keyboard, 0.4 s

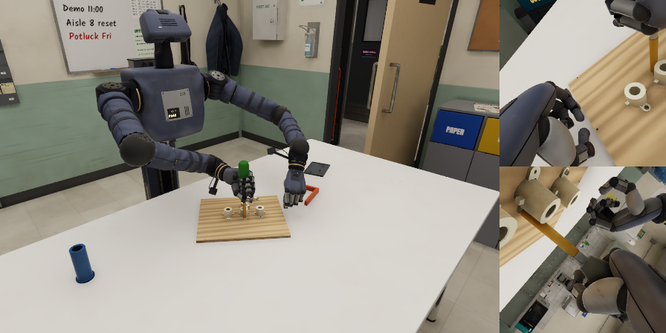R -8 493 859, 22 9 -97, 96 14 23, 0, tips 36 62 103, 20 35 72, 6 33 72, -8 28 69, -21 28 68. L 127 583 955, -16 99 1, 8 0 100, 3, tips 18 -34 106, 18 -60 108, 6 -44 75, -10 -41 66, -21 -39 59. Camera 624, 0 41 91, 100 0 0

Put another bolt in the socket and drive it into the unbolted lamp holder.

R> r4 middle -1 0 0
